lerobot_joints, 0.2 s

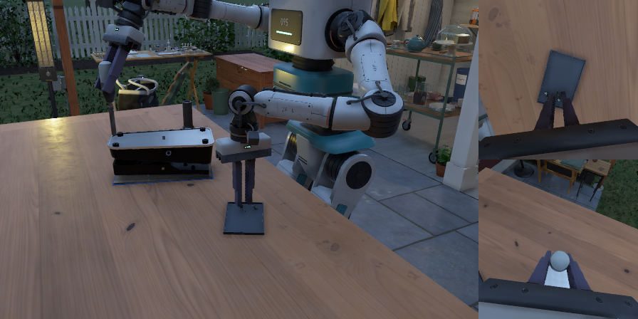R joints 101 2 -93 48 -94 68 -153, 697 20 1050, 47 18 -86, 36 -93 0, 37. L joints 36 57 -46 108 63 -94 130, 411 315 795, 0 0 -100, 100 1 0, 17. Torso joints 360. Base. Camera 754 1157 1282, -34 -86 -38, -93 37 0
{"right_j1.pos": 100.8, "right_j2.pos": 1.8, "right_j3.pos": -92.6, "right_j4.pos": 48.2, "right_j5.pos": -93.9, "right_j6.pos": 67.9, "right_j7.pos": -152.5, "right_grip.pos": 29, "left_j1.pos": 35.7, "left_j2.pos": 56.5, "left_j3.pos": -45.8, "left_j4.pos": 108.1, "left_j5.pos": 63.1, "left_j6.pos": -93.9, "left_j7.pos": 130.3, "left_grip.pos": 13, "t1.pos": 359.9, "forward.pos": 0.0, "left.pos": 0.0, "turn_left.pos": 0.0}

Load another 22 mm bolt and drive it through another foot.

{"right_j1.pos": 100.9, "right_j2.pos": 1.9, "right_j3.pos": -92.6, "right_j4.pos": 48.5, "right_j5.pos": -93.9, "right_j6.pos": 67.9, "right_j7.pos": -152.4, "right_grip.pos": 0, "left_j1.pos": 35.6, "left_j2.pos": 56.6, "left_j3.pos": -45.7, "left_j4.pos": 108.3, "left_j5.pos": 63.2, "left_j6.pos": -93.8, "left_j7.pos": 130.4, "left_grip.pos": 13, "t1.pos": 360.0, "forward.pos": 0.0, "left.pos": -0.1, "turn_left.pos": 0.0}
